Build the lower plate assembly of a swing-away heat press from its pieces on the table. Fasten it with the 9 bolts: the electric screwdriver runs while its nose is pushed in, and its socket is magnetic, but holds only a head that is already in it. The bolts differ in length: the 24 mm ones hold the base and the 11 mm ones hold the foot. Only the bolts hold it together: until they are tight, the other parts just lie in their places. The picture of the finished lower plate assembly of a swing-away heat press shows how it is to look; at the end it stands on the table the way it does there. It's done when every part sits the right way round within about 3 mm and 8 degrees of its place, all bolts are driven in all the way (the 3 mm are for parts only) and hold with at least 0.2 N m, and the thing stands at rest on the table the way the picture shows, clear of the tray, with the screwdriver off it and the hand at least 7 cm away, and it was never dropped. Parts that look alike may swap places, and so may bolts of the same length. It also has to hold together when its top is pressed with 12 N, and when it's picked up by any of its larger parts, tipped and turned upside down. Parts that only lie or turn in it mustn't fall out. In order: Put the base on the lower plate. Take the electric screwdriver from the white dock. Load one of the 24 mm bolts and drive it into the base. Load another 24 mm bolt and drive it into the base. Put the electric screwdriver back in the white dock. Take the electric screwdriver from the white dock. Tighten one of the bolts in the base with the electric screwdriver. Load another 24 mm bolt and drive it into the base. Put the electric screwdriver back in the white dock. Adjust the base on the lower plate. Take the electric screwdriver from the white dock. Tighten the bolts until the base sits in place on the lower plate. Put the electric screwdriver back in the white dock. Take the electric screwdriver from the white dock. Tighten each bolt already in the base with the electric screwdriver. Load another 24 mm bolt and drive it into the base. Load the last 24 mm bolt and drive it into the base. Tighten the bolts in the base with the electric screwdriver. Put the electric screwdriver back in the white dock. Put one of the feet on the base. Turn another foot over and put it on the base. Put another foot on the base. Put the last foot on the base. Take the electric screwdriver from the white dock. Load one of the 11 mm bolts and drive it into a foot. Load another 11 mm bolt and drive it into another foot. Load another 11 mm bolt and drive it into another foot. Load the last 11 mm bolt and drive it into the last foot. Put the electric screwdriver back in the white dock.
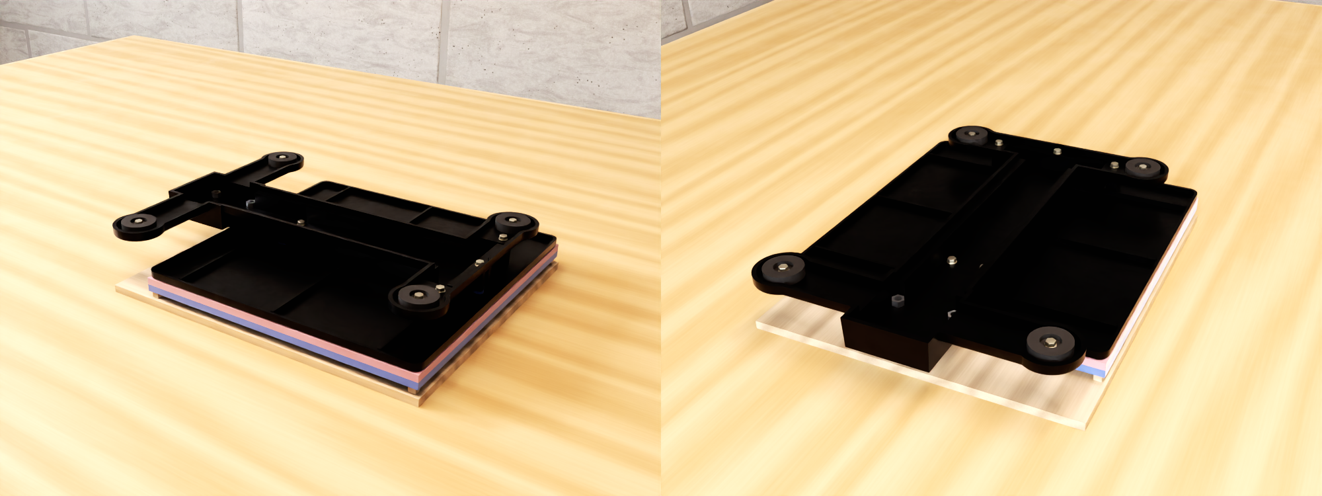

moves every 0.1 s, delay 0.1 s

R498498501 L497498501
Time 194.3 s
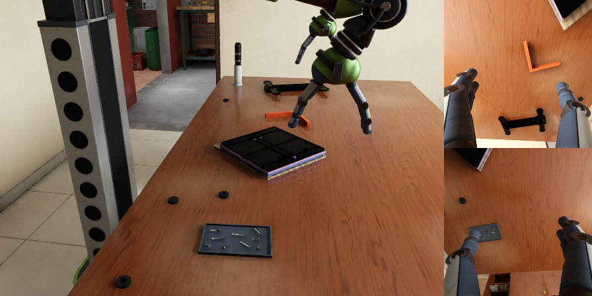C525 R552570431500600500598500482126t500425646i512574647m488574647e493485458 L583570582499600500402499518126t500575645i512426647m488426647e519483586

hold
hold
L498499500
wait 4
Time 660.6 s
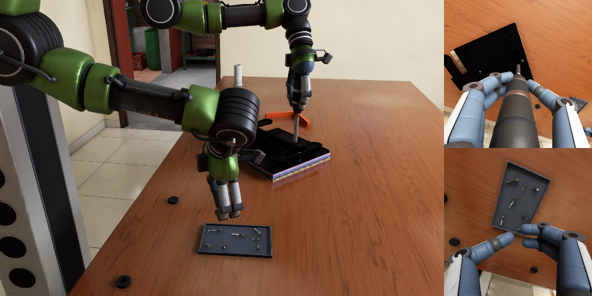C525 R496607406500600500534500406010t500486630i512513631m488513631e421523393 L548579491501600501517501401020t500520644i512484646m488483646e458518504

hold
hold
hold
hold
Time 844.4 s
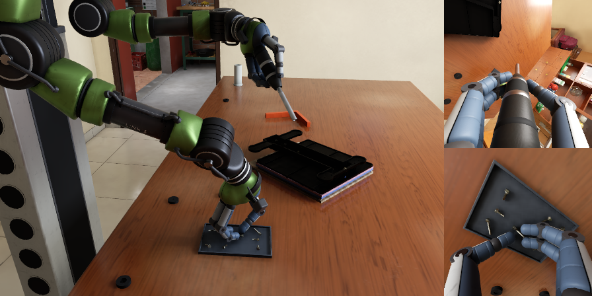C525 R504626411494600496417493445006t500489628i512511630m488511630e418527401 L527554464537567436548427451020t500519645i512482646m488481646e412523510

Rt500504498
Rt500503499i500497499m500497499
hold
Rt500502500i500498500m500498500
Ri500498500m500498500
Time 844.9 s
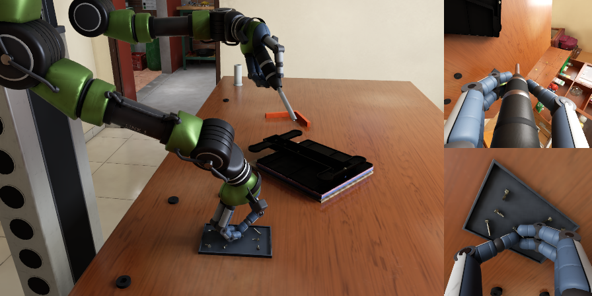C525 R504627411494600496417493445000t500493627i512508629m488507629e418526401 L527554464537567436548427451020t500519645i512482646m488481646e412523510

Rt500502500i500498500m500498500
Rt500500501i500499501m500499501
R499500500t500501500i500498500m500498500
R499501500t500502499
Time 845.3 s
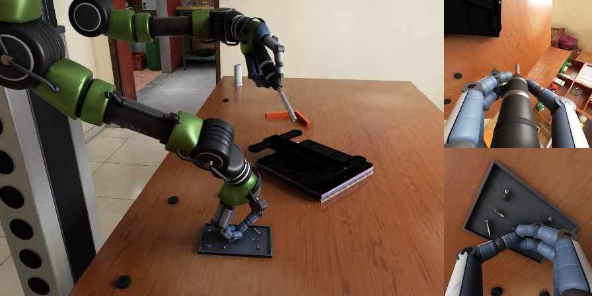C525 R504627411494600496417493445000t500494627i512506629m488506629e418526401 L527554464537567436548427451020t500519645i512482646m488481646e412523510

Rt500503499i500498499m500498499
R499501500i500498499
Rm500498500
hold
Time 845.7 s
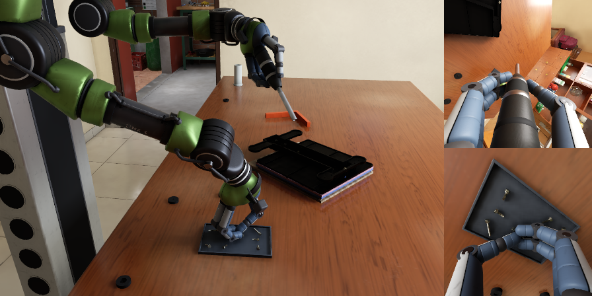C525 R504627411494600496417493445000t500496627i512505629m488505629e418526401 L527554464537567436548427451020t500519645i512482646m488481646e412523510

R499498500t500502499i500498499
R499496500i500498499
R499494500t500500501i500499500m500499500
R499492500
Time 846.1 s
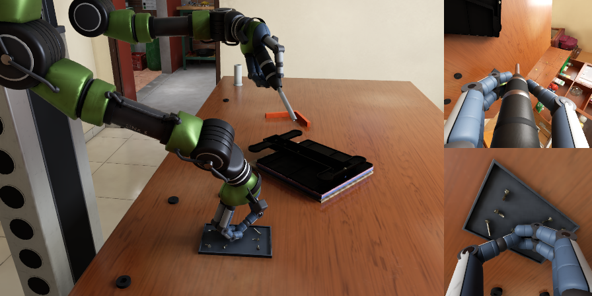C525 R504626411494600496417493445000t500496627i512504629m488505629e418527401 L527554464537567436548427451020t500519645i512482646m488481646e412523510

R499489500
R499487500t500501500
R499486500
R499487500
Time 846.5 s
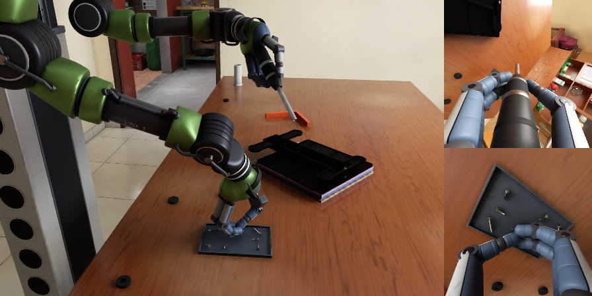C525 R504623411494600496417493445000t500496628i512504629m488505630e416526401 L527554464537567436548427451020t500519645i512482646m488481646e412523510

hold
R498495500
R499497500
hold
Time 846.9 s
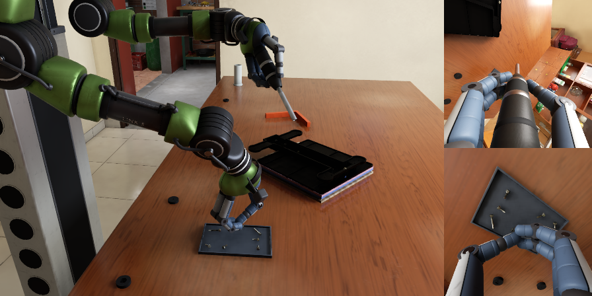C525 R504621411494600496417493445000t500496628i512504629m488505630e415526401 L527554464537567436548427451020t500519645i512482646m488481646e412523510

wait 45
R499498500
R499496500
R500492501500498499500
R502488502499494499500
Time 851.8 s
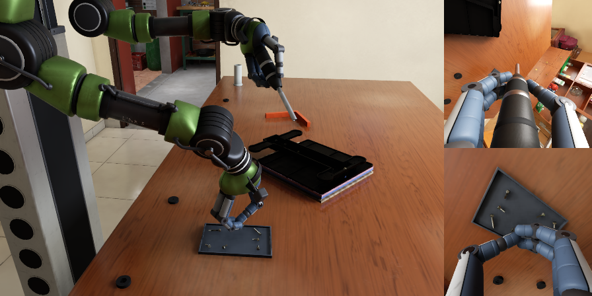C525 R504620411494600496417493445000t500496628i512504629m488505630e414526401 L527554464537567436548427451020t500519645i512482646m488481646e412523510

R505484504499488497500
R508481506498482496500
R511481507498474494500
R514481509497468491500
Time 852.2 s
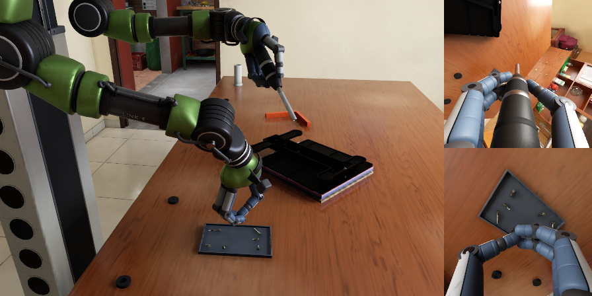C525 R506615412498600494424494435000t500496628i512504629m488505630e414526401 L527554464537567436548427451020t500519645i512482646m488481646e412523510

R517482510498463488500
R518483512498461486500
R518483512500460484500
R519483512501461481500
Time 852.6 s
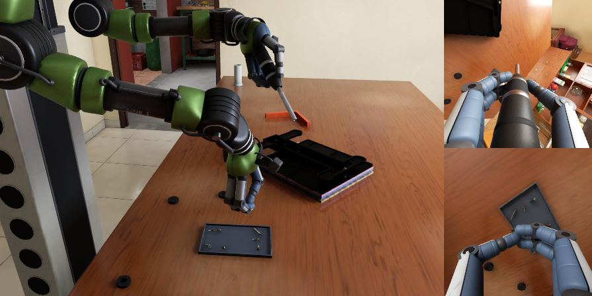C525 R511610416512599493454499411000t500496628i512504629m488505630e415526401 L527554464537567436548427451020t500519645i512482646m488481646e412523510

R519483511503461479500
R520483511504463477500
R520483511506464475500
R520483511507466473500
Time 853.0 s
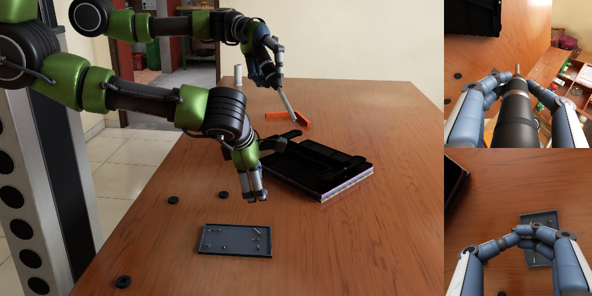C525 R518605419534594505495507400000t500496628i512504629m488505630e417526401 L527554464537567436548427451020t500519645i512482646m488481646e412523510

R521482510509468471500
R521483510511470470500
R522483510514472469500
R522483511516475468500
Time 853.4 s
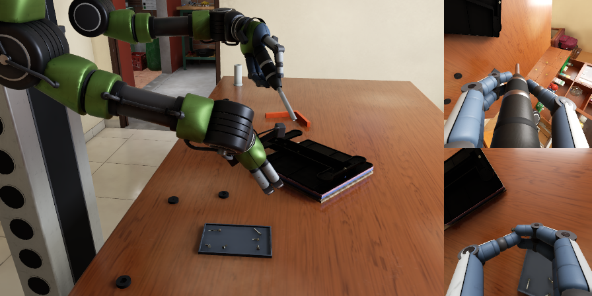C525 R524601423552581526528513405000t500496628i512504629m488505630e420526401 L527554464537567436548427451020t500519645i512482646m488481646e412523510

R522484511517478469500 L498499500
R521485512518481471500 L496501500
R519485514517485476500t500502499m500498499 L493503500
R515486515515489481500i500498499 L492507499
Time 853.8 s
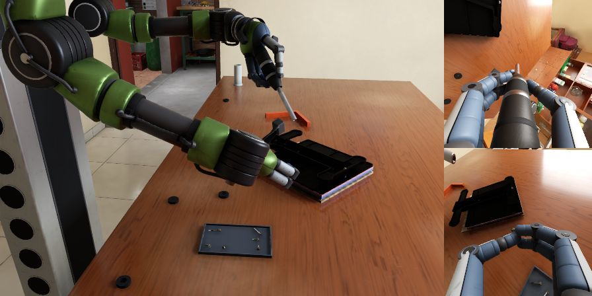C525 R532595428565552556558515420000t500496628i512504629m488505630e435525397 L527555464537567436548427451020t500519645i512482646m488481646e411523510

R511488516511493487500 L491510497500501500500
R507491516t500501500i500499500 L490513495
R505494513503498496500i500499500 L491514493
R503496510 L493515490
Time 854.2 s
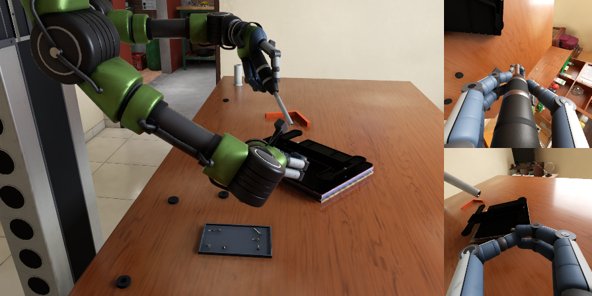C525 R536591433566535566566515426000t500496628i512504630m488505630e443523396 L524558463536567436548427451020t500519645i512482646m488481646e410522511

R502497507 L496514489
L498513489
L499510492
L499507494
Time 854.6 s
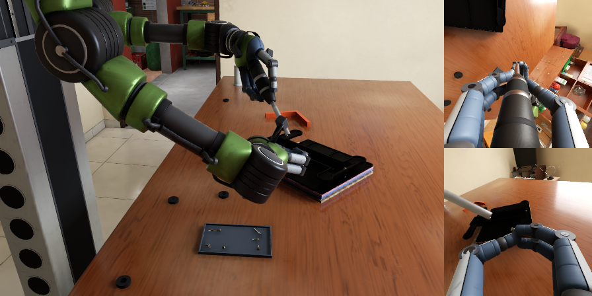C525 R537591435566534567566515427000t500496628i512504630m488505630e443523397 L523563460536567436547427451020t500519645i512482646m488481646e410522512

L499503496
L499501498
hold
hold
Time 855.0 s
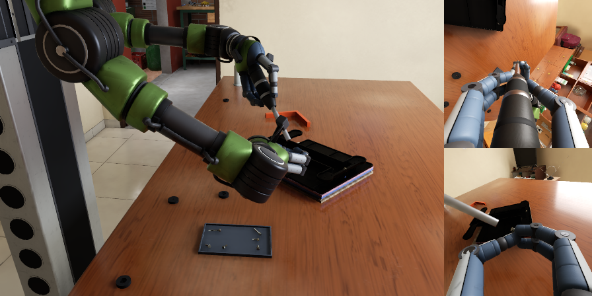C525 R537591435566534567566515427000t500496628i512504630m488505630e443523397 L523564458536567436547427451020t500519645i512482646m488481646e411522513

hold
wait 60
L499499500504509491500
L499499500511521480500
L499498500517532469500
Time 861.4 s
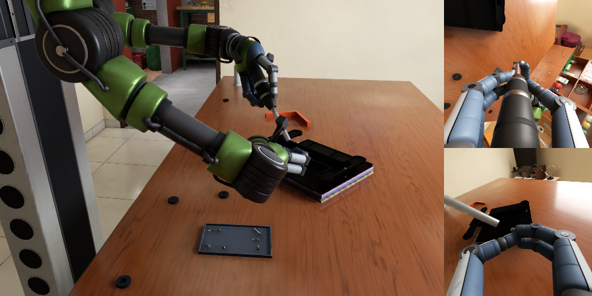C525 R537591435566534567566515427000t500496628i512504630m488505630e443523397 L523564458536567435538426445020t500519645i512482646m488481646e412523512

L499498501520538463500
L498499501521541461500
L498499501522542461500
L498499501522542460500
